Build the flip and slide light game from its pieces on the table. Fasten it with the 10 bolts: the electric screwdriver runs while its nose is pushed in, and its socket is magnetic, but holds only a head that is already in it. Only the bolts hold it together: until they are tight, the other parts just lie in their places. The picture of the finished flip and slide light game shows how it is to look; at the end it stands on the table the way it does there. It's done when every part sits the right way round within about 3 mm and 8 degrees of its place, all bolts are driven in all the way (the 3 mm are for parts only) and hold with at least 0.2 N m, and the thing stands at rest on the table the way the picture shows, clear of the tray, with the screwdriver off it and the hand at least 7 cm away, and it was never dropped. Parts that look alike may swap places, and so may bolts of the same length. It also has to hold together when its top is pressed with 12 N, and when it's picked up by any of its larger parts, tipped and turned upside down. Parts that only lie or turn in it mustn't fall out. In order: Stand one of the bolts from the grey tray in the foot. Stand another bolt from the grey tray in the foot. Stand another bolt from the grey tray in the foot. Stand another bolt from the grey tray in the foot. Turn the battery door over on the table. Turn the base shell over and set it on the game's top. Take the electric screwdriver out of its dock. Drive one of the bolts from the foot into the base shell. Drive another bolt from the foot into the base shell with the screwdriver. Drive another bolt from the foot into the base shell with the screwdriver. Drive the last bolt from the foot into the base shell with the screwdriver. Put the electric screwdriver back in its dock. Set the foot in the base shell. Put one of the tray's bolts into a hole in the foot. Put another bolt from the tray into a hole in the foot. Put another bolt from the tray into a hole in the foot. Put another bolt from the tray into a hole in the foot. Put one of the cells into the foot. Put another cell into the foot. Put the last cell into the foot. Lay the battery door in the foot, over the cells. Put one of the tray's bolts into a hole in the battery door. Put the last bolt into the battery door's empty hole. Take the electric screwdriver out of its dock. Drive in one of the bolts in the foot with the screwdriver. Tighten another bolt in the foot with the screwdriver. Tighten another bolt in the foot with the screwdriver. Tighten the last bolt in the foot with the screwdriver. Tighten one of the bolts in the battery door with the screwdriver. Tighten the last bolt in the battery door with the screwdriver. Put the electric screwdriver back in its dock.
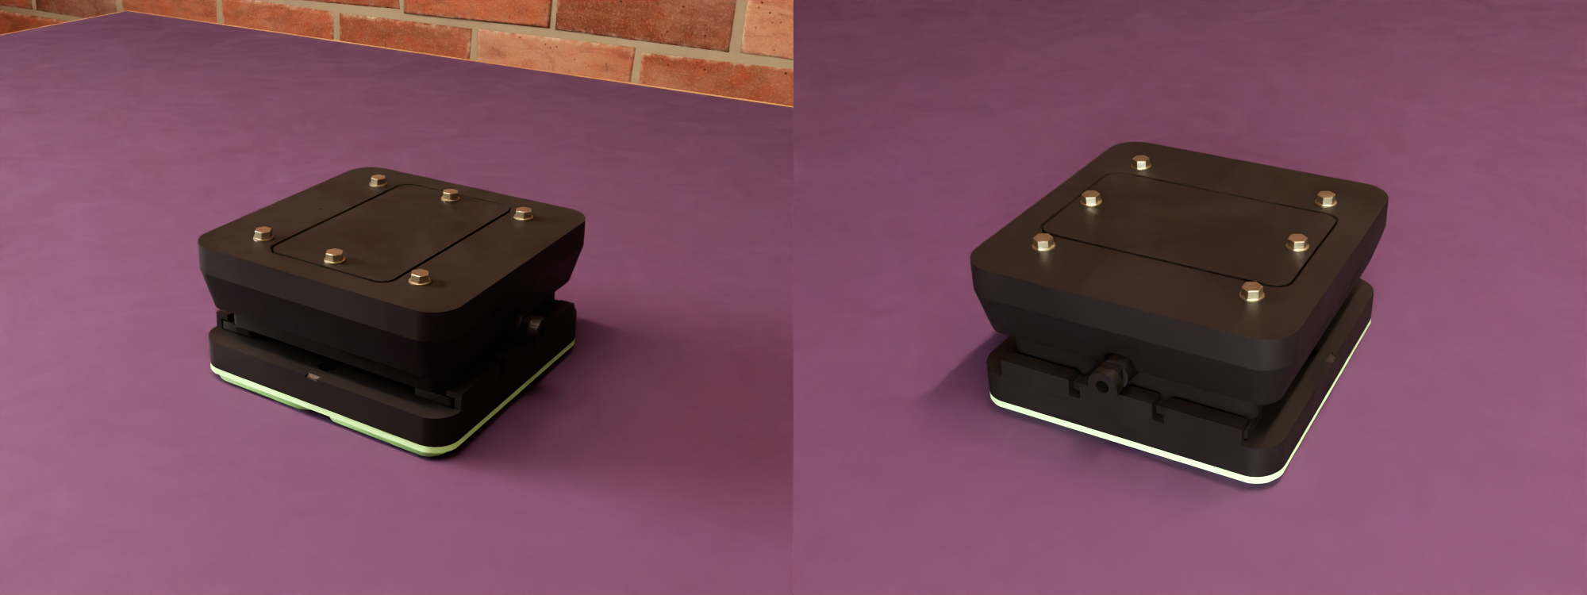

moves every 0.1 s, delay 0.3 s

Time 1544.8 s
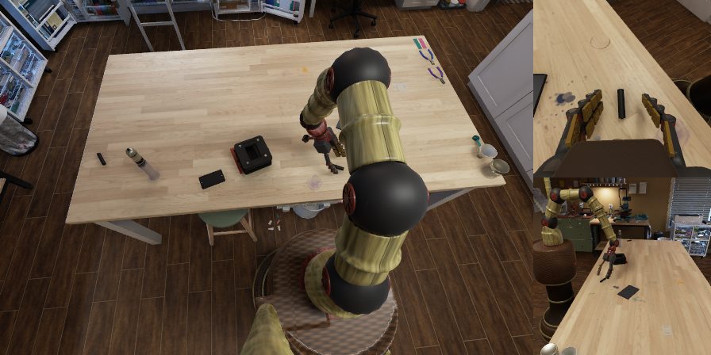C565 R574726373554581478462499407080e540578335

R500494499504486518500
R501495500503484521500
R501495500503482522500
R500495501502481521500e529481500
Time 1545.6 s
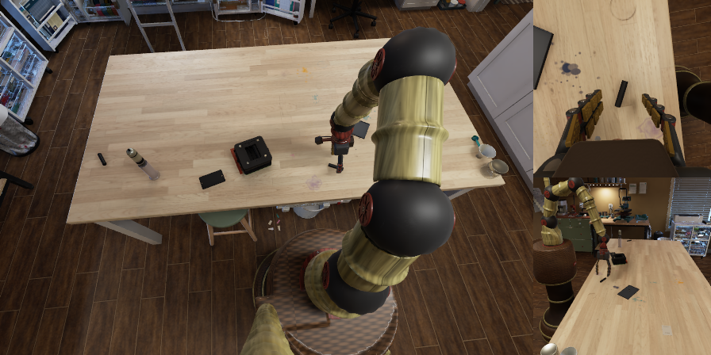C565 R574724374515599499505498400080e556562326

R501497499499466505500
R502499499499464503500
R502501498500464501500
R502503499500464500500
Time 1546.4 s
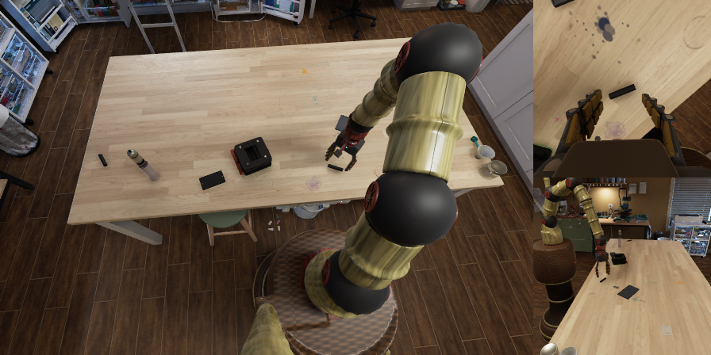C565 R575726373501600499583499444080e563563327

R500503499
R500502499
R499502499
R499501499
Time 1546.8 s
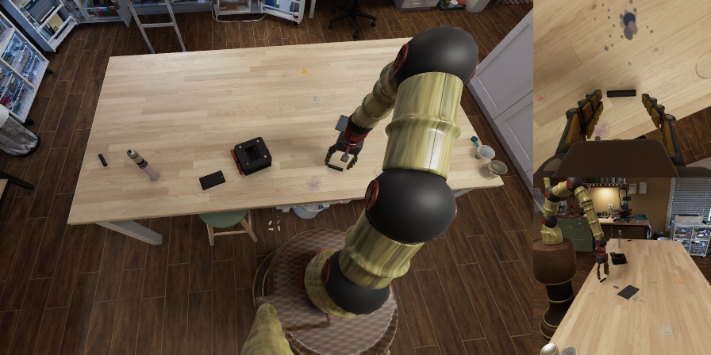C565 R575728373501600499593499464080e564564328

R499501499
hold
hold
hold
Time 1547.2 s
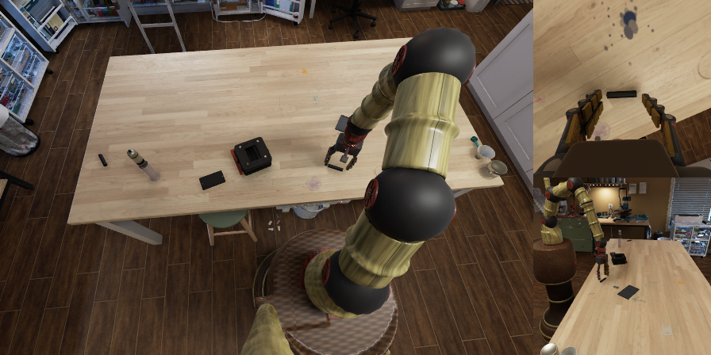C565 R575729373501600499593499464080e564565329

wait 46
R499500497
R498505494500499499500
R497509493
R498508495
R499504498
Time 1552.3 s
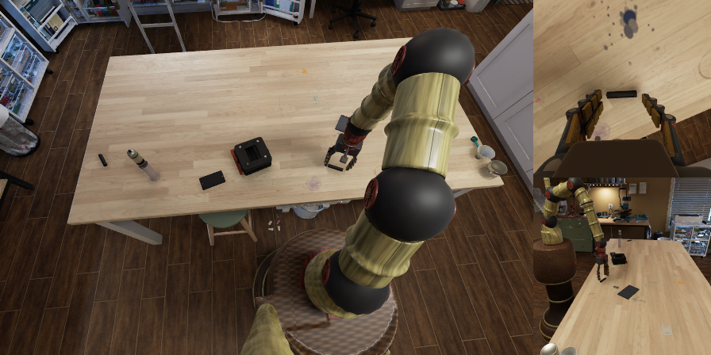C565 R575730372501600499593499464080e564565329

R500502499
R500501499
R499501499
R499500499
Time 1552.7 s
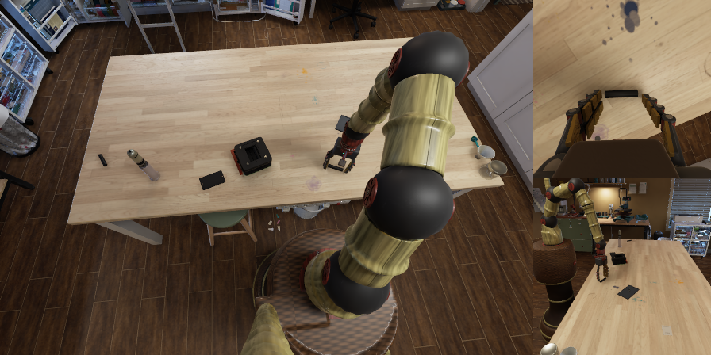C565 R574733371502600499594498465080e564568331

R499500499500500500480
hold
R500498499
hold
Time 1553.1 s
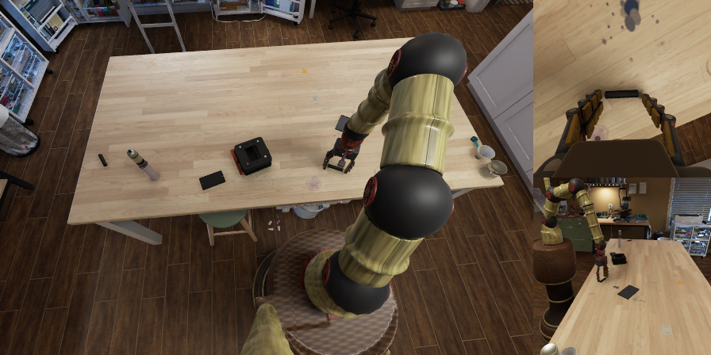C565 R574734371502600499594498465080e564568331

hold
hold
hold
hold
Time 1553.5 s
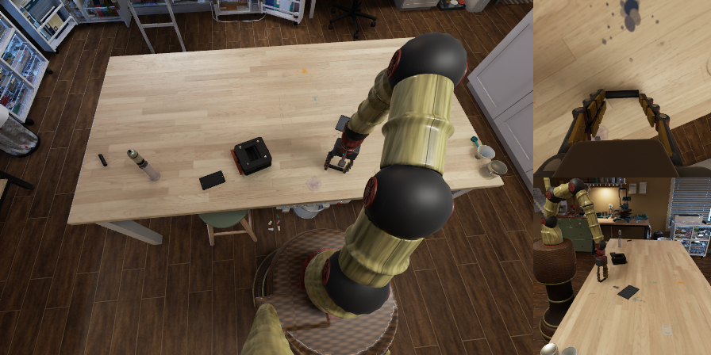C565 R574734371501600499594498465068e564568331

R499499499501500500490
hold
hold
hold
